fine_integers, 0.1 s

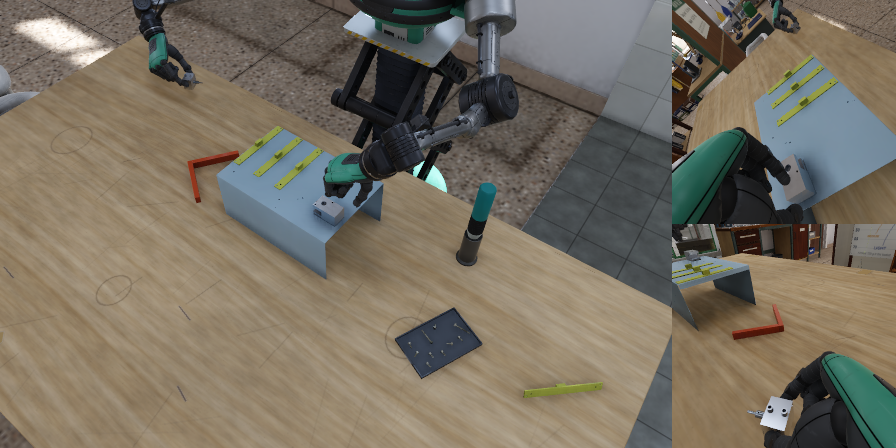R 386 -445 77, -27 58 -77, 90 43 1, 15, tips 15 26 124, 15 68 125, 6 45 63, -10 43 56, -22 42 51. L 572 240 210, 4 -1 -100, -3 100 -1, 11, tips 15 -28 124, 15 -65 125, 6 -43 74, -10 -40 66, -21 -39 59. Base. Camera 1151 644 1013, -50 -37 -78, -60 80 -1
38639,-44511,7745,-13347,-21277,-4998,1512,1492,2604,12407,1483,6764,12495,614,4469,6271,-972,4254,5580,-2187,4168,5089,57223,23976,21023,-537,30991,-146,1108,1500,-2809,12396,1495,-6520,12511,639,-4314,7406,-989,-3982,6607,-2140,-3870,5941,0,0,0

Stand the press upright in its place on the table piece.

38708,-44508,9437,-13324,-21248,-5023,0,1611,4246,12000,1738,5108,12015,615,4396,6328,-986,4199,5601,-2128,4103,5161,57235,23988,21008,-536,30991,-127,1124,1515,-2798,12396,1465,-6544,12508,632,-4310,7411,-992,-3986,6623,-2144,-3900,5872,2,7,0
